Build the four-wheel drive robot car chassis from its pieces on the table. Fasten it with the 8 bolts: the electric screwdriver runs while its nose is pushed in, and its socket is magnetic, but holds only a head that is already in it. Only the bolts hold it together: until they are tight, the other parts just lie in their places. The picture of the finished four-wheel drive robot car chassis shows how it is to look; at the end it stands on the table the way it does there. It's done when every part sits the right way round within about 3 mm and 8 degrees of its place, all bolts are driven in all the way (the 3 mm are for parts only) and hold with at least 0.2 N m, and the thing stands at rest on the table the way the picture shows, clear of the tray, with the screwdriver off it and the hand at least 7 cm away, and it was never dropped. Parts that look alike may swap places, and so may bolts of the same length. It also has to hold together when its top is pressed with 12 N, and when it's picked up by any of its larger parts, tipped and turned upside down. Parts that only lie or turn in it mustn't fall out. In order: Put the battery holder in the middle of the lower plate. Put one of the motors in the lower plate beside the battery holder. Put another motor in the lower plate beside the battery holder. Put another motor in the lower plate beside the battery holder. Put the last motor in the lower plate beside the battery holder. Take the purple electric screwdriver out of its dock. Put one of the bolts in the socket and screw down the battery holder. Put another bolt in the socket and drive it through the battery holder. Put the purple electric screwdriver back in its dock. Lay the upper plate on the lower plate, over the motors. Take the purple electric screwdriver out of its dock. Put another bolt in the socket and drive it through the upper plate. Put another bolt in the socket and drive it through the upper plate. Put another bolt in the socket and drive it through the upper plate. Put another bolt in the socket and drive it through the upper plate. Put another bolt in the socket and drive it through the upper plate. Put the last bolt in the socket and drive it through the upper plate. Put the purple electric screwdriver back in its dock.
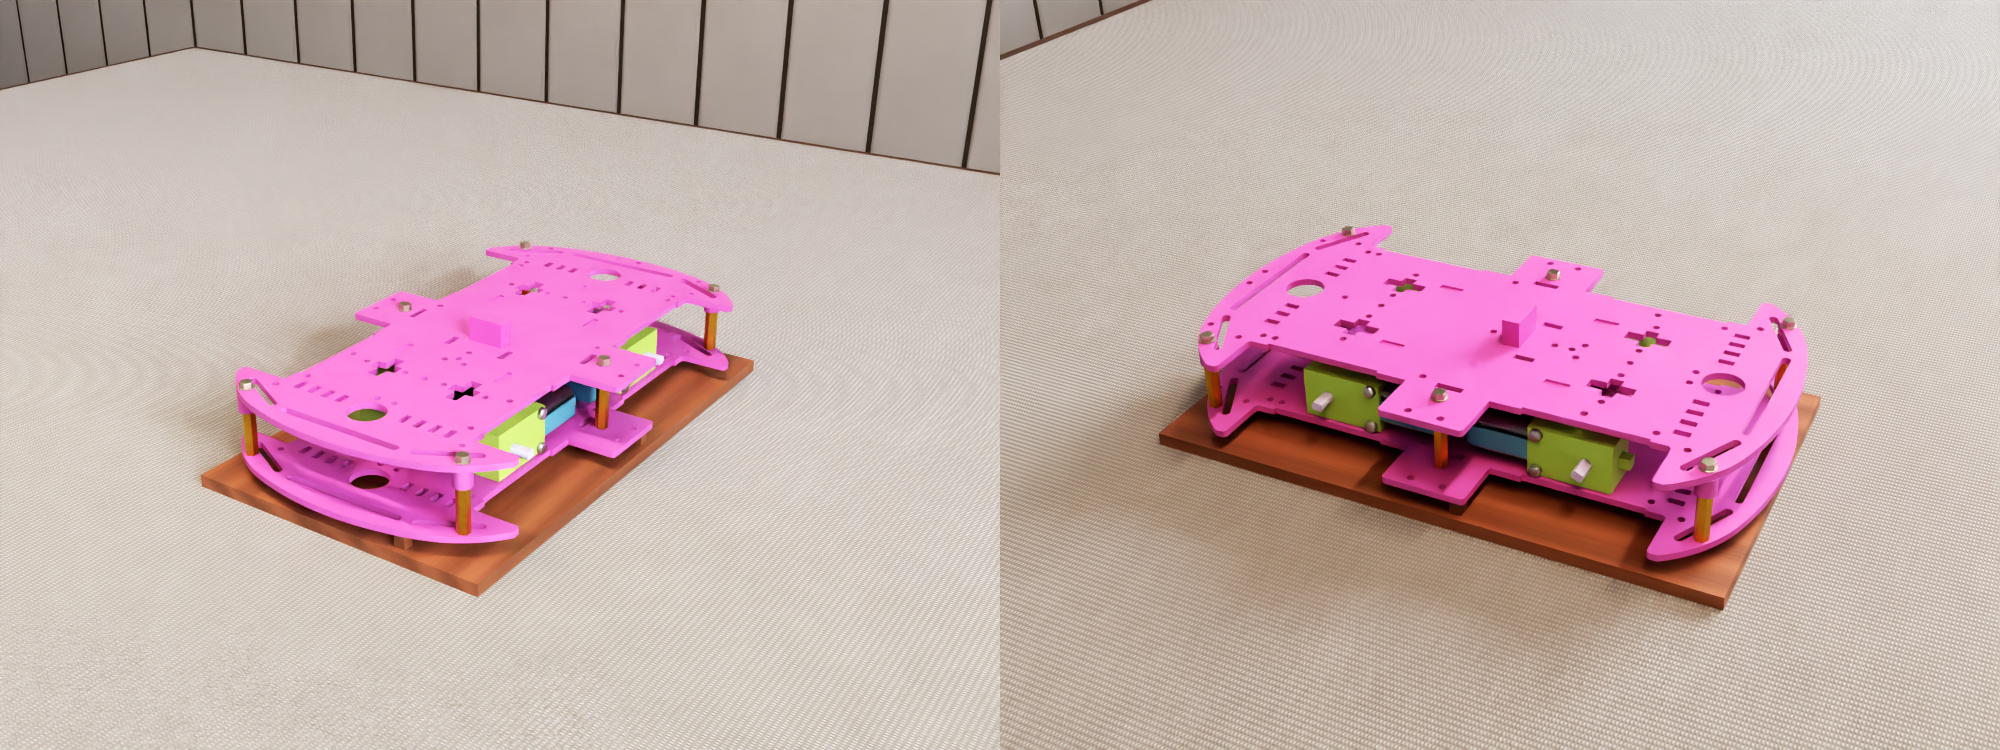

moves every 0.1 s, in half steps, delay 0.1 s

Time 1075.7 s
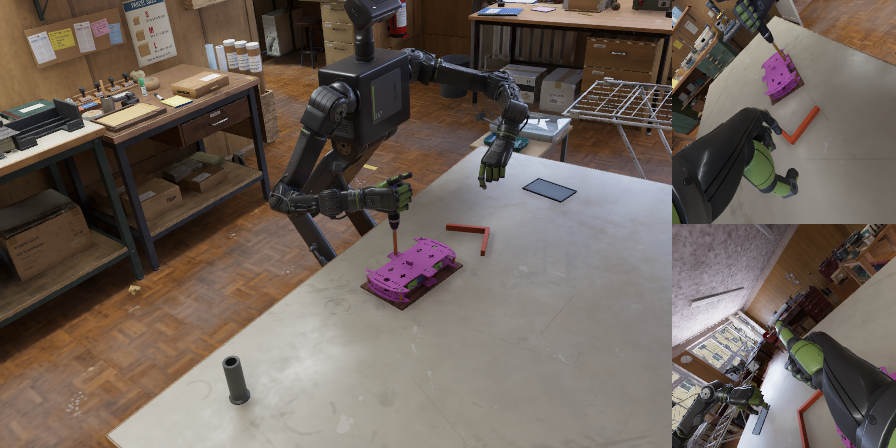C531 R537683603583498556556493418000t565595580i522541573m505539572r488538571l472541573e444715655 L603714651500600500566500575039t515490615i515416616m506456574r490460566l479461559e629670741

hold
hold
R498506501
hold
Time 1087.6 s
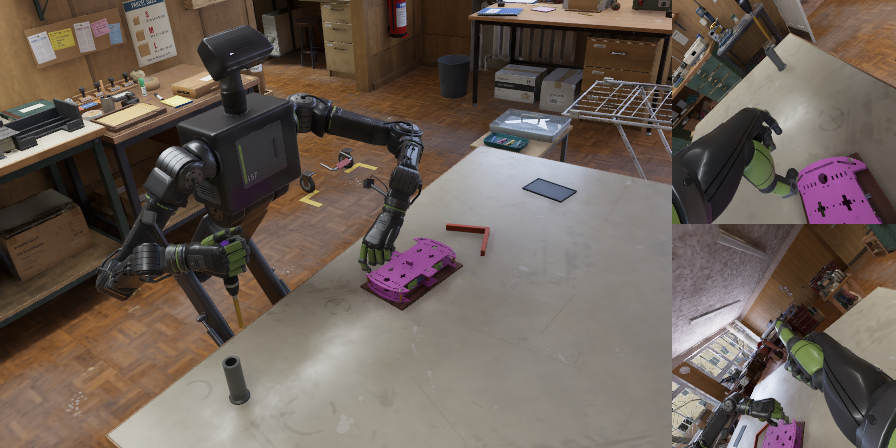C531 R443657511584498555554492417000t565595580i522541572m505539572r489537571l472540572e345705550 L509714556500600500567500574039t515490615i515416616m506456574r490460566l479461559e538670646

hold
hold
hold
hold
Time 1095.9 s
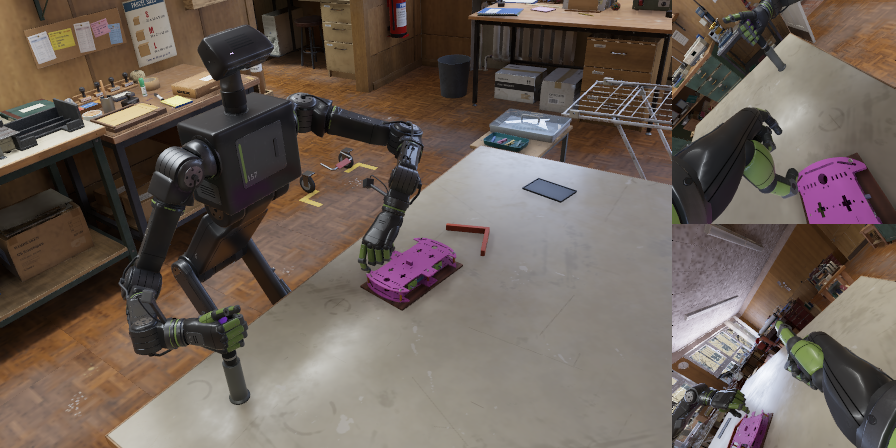C531 R437693494582498557557493418000t565595580i522540572m505539572r489537571l472540572e357715555 L509714556500600500567500574039t515490615i515416616m506456574r490460566l479461559e538670646

hold
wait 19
R501498502i500501497m500501497r500501497l500500499
Ri500507510m500507512r500506510l499505505
R500498504i501524527m500525530r499523525l498518514
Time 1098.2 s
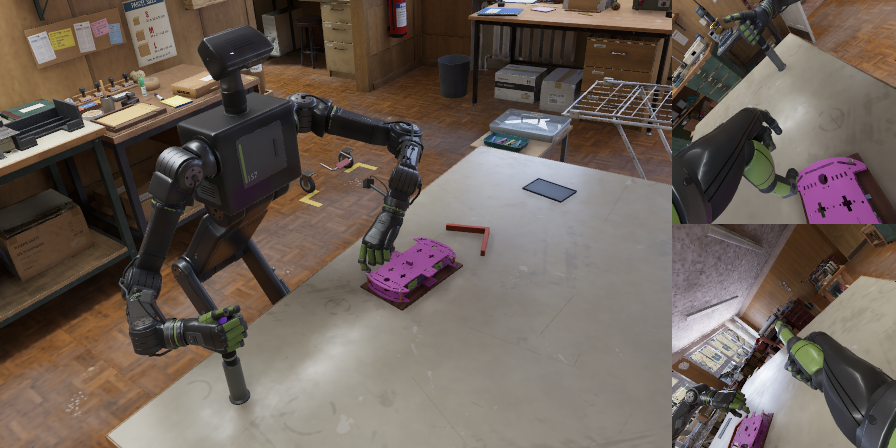C531 R437693494582498557557493418000t565595580i522540572m505539572r489537571l472540572e357715555 L509714556500600500567500574039t515490615i515416616m506456574r490460566l479461559e538670646

Ri501537530m500541536r498537532l497526517
Ri501533521m500538526r498534524l498520511
Ri501519508m500523510r499522511l498510505
R499498503i500508502m500510503r500509503l499506502
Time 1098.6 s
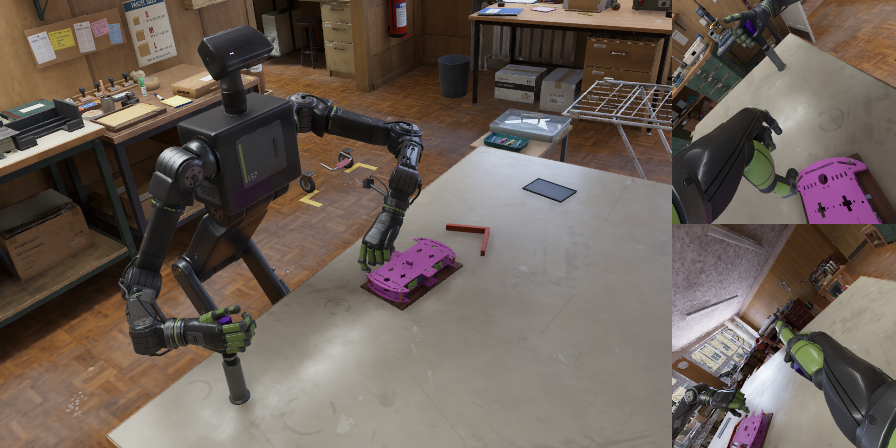C531 R437693494582498557557493418000t565596580i523573603m505574609r487569603l470563589e357715555 L509714556500600500567500574039t515490615i515416616m506456574r490460566l479461559e538670646

Rm500503501
hold
hold
R498498501
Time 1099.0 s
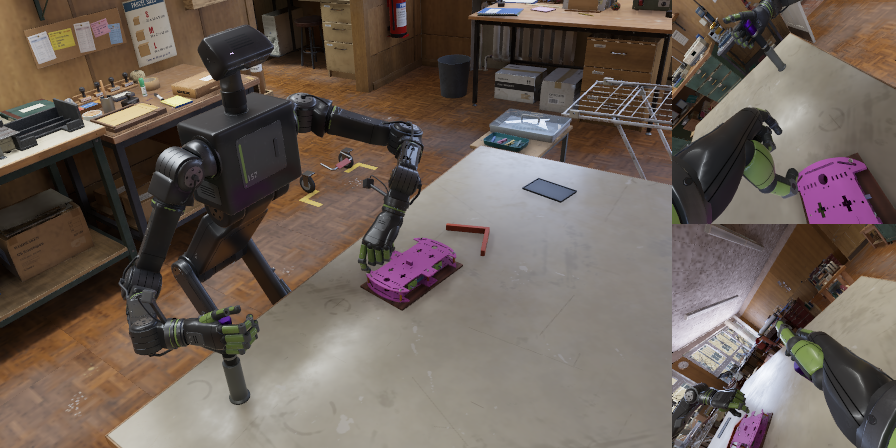C531 R437693494582498558557493418000t565596580i523581605m505584611r487578606l469569591e357715555 L509714556500600500567500574039t515490615i515416616m506456574r490460566l479461559e538670646

R494498494
R487498487
R483498480
R480496472
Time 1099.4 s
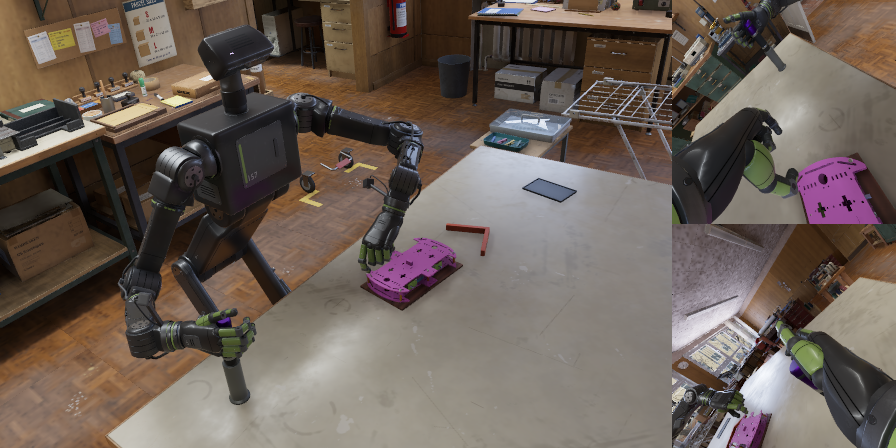C531 R435693491582498557557493418000t565596580i523581605m505584611r487578606l469569591e357714554 L509714556500600500567500574039t515490615i515416616m506456574r490460566l479461559e538670646

R480496461
R480496454
R480494446
R480492439
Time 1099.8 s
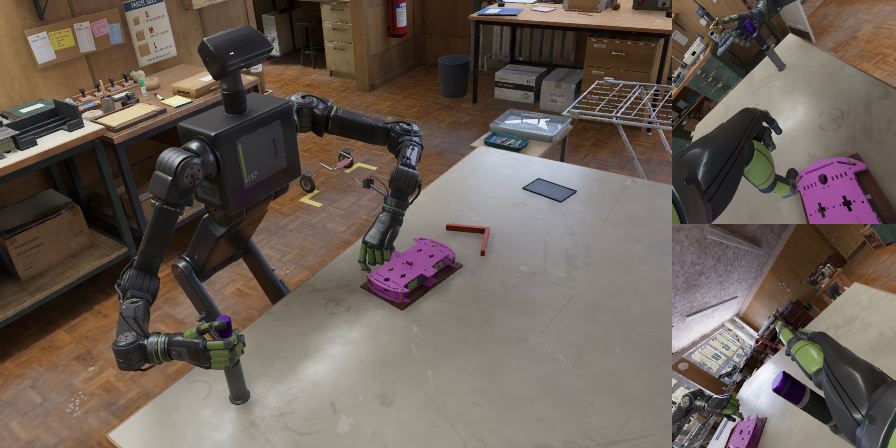C531 R431693482582498558557493418000t565596580i523581605m505584611r487578606l469569591e358711547 L509714556500600500567500574039t515490615i515416616m506456574r490460566l479461559e538670646

R481492434
R480494432
R480496439500500500500
R482498450
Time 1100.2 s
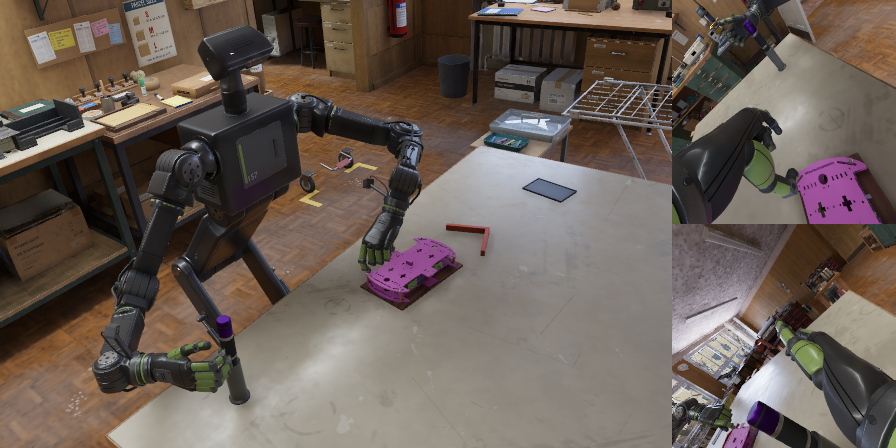C531 R426692467582498558558493419000t565596580i523581605m505584611r487578606l469569591e362704535 L509714556500600500567500574039t515490615i515416616m506456574r490460566l479461559e538670646

R487498468
R490496485
hold
R498496501
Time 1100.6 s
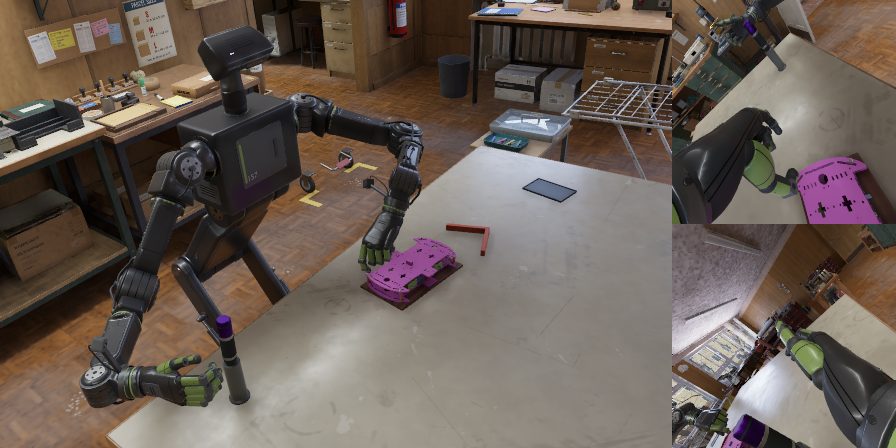C531 R423692460582498558558493419000t565596580i523581605m505584611r487578606l469569591e366698527 L509714556500600500567500574039t515490615i515416616m506456574r490460566l479461559e538670646

hold
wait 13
L500498504t500501501i500499501
L505498511500496500500
L510496520500492500500t500501503i500498503
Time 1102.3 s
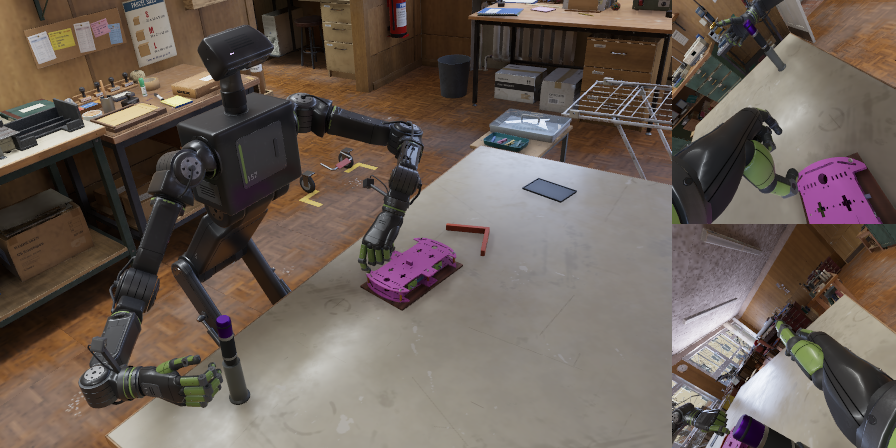C531 R423693460582498558557493418000t565596580i523581605m505584611r487578606l469569591e366698527 L509714556500600500567500574040t515491616i515415617m506456574r490460566l479461559e538670646

L519496538500486500500
L531496556500478500500t500502504i500497505
L542494573500470500500t500503505i500497504
L547494581500466500500i500497504
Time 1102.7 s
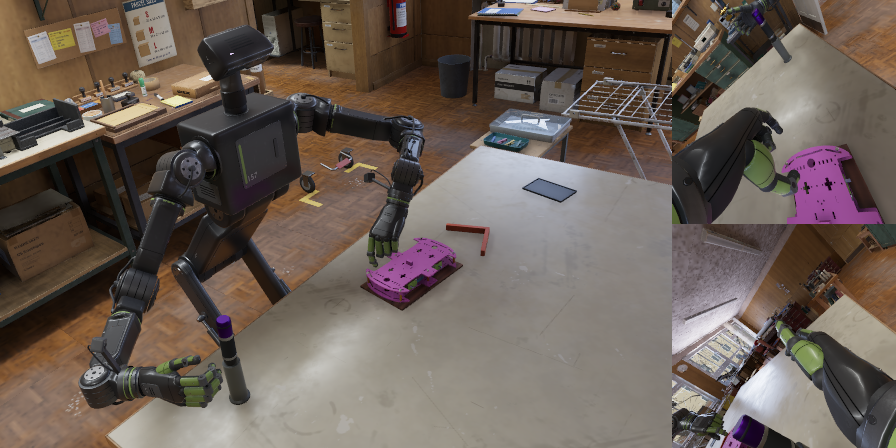C531 R423692460582498558557493418000t565596580i523581605m505584611r487578606l469569591e366698527 L515713566500600501556499583044t515493619i515412621m506456574r490460566l479461559e540669656

L550494587500464500500t501503504i500497503
L551494584500464500500t499504502i500496502e495480600
L557494582500464500500t501505501
L562494582500464500500t501505501i501497501
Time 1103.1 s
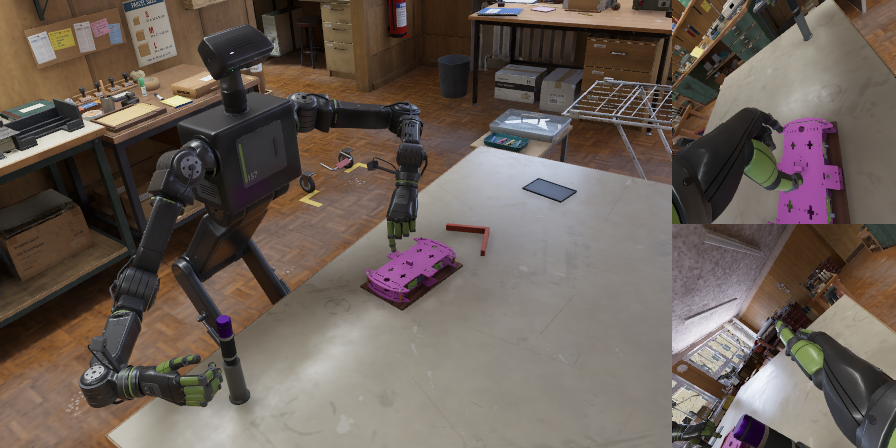C531 R423692460582498558557493418000t565596580i523581605m505584611r487578606l469569591e366697527 L526712584500600500531500595050t515497624i515407625m506456574r490460566l479461559e541666678

L560496587500464500500t500505500i500497500
L558496591500464500500t499504500i500497500
L558494591500464500500t499504500i500496500
L557494589500464500500t500506500i500495500
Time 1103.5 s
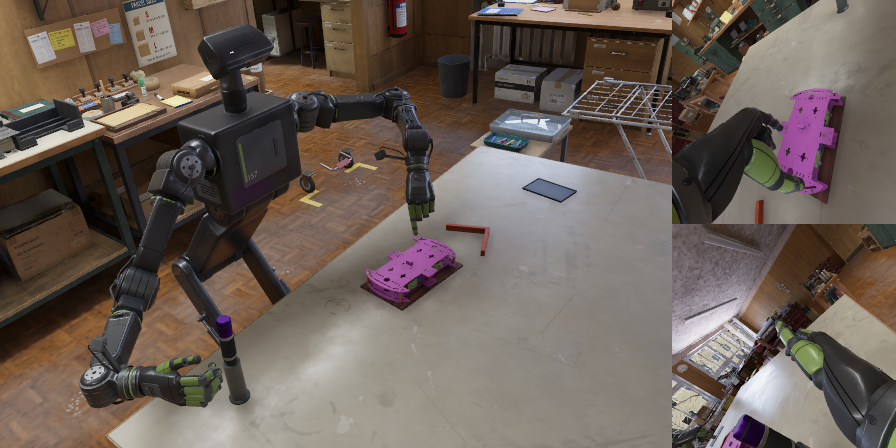C531 R423692460582498558557493418000t565596580i523581605m505584611r487578606l469569591e367697527 L540712603500600500504500600058t515503624i515403625m506456574r490460566l479461559e535661699

L553494587500464500500
L550492587501464502500t500505499i500496499
L550490587501464502500
L553488587502466499500t500503499i500496499
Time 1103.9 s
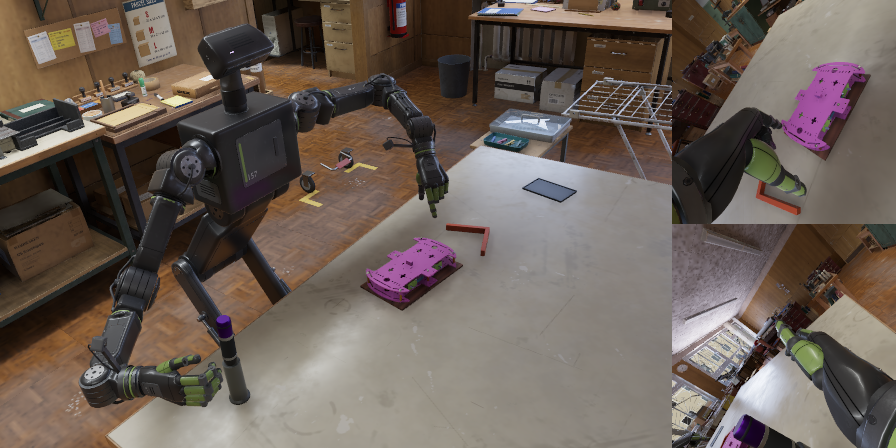C531 R423692460582498558557493418000t565596580i523581605m505584611r487578606l469569591e367697527 L550711619500600500480500598066t515508624i515398625m506456574r490460566l479461559e527655715

L546490575502470499500
L536496560500474500500t501502499
L527498542500482500500
L516498525500490500500
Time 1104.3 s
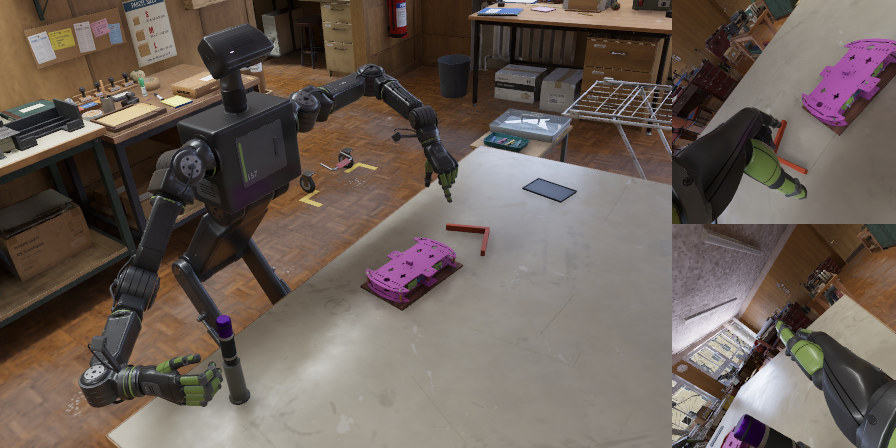C531 R423692460582498558557493418000t565596580i523581605m505584611r487578606l469569591e367697527 L560709635500600500457500590070t515511623i515396624m506456574r490460566l479461559e519648725

L508498512
L503500505
hold
hold
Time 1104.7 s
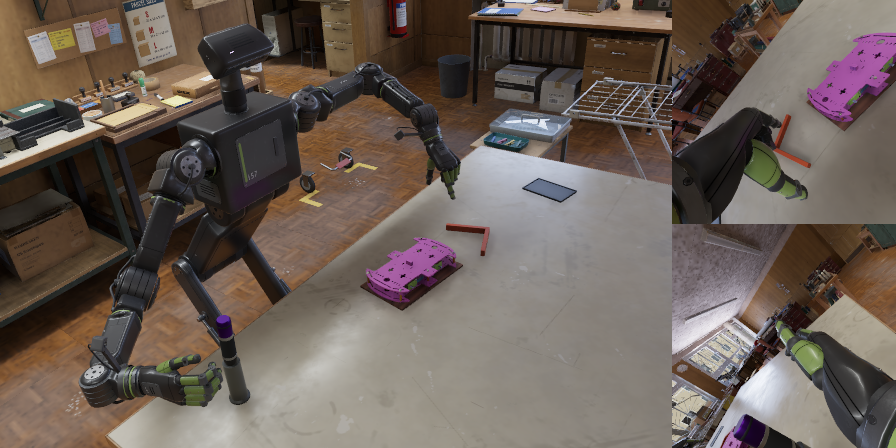C531 R423692460582498558557493418000t565596580i523581605m505584611r487578606l469569591e367697527 L563709639500600500453500588071t515512623i515396624m506456574r490460566l479461559e517647726

hold
hold
hold
hold
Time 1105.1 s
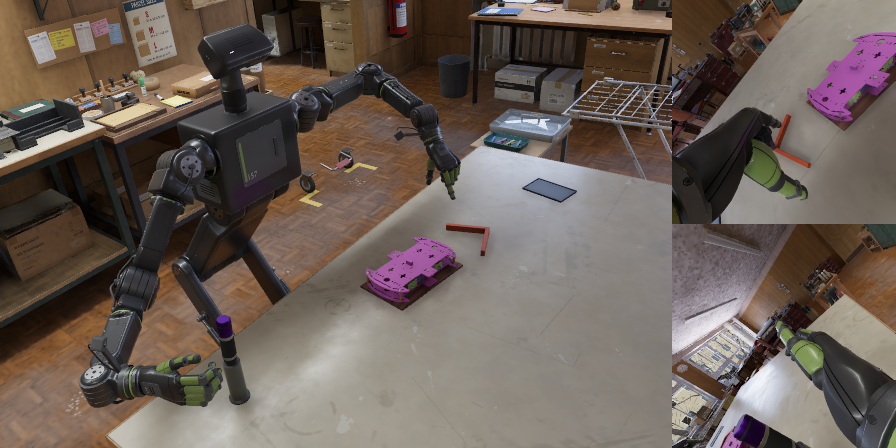C531 R423692460582498558557493418000t565596580i523581605m505584611r487578606l469569591e367697527 L563709639500600500453500588071t516512623i515396624m506456574r490460566l479461559e517647726

hold
hold
hold
hold
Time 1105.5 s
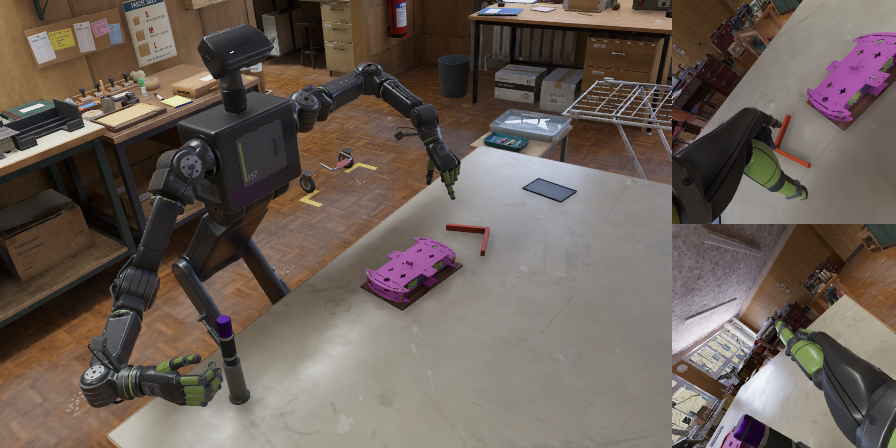C531 R423692460582498558557493418000t565596580i523581605m505584611r487578606l469569591e367697527 L563709639500600500453500588071t516512623i515396624m506456574r490460566l479461559e517647726

done
